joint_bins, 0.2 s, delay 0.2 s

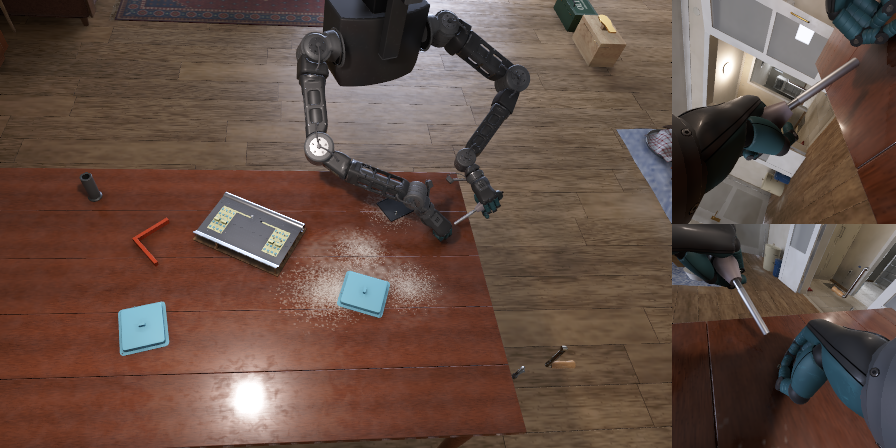R joints 54 18 -75 72 53 -41 31, 594 45 -4, -13 24 -96, 88 47 0, 0, tips 18 38 106, 19 51 108, 7 44 73, -10 40 65. L joints 60 48 -99 101 -21 -64 81, 619 239 48, 57 38 -73, -82 29 -50, 0, tips 36 -63 103, 20 -35 71, 5 -33 70, -9 -30 65. Torso joints 398. Base. Camera 1368 -804 1419, -52 29 -80, 38 92 8

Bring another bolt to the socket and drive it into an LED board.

129 129 129 132 128 124 130 0 128 128 128 128 128 128 128 128 126 128 128 126 128 128 128 128 128 128 128 0 128 128 128 128 128 128 128 128 128 128 128 128 128 128 128 128
